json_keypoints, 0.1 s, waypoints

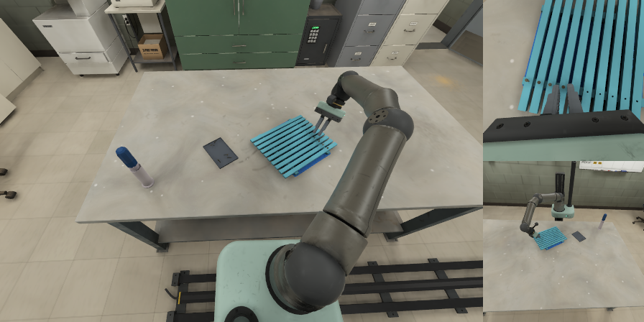R 589 -204 55, -39 36 -85, 67 74 0, 13. Base. Camera 5 149 669, 57 -1 -82, -2 -100 0
{"arm": {"points": [636.5, -247.2, 157.0, 578.1, -216.4, 55.3, 600.2, -192.0, 55.4]}, "base": [0.0, 0.0, 0.000]}

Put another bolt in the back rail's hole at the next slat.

{"arm": {"points": [634.7, -246.5, 160.1, 577.4, -216.5, 57.7, 599.4, -192.0, 57.9]}, "base": [0.0, -0.2, 0.000]}
